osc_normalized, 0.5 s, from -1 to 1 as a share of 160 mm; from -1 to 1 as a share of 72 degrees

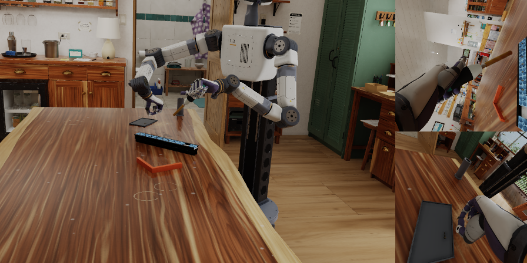R 423 -318 44, -6 -10 -99, -99 9 5, 0, tips 18 40 105, 19 54 107, 7 44 66, -10 42 59, -22 40 54. L 582 103 225, 82 22 -53, -53 64 -55, 0, tips 66 -96 78, 21 -32 80, 6 -26 64, -11 -25 55, -27 -28 49. Base. Camera 1831 1252 574, -72 -64 -28, -67 74 5

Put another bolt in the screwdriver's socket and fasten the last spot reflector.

[0.229, 0.396, 0.088, -0.137, 0.097, -0.486, 0.99, -0.002, 0.014, -0.007, 0.000, -0.006, 0.000, 0.000, 0.000, -0.010, 0.000, 0.007, -0.012, 0.000, 0.006, -0.006, 0.001, -0.035, -0.038, 0.000, 0.000, 0.000, 1.00, 0.000, 0.000, 0.000, 0.000, 0.000, 0.000, 0.000, 0.000, 0.000, 0.000, 0.000, 0.000, 0.000, 0.000, 0.000, 0.000, 0.000, 0.000]
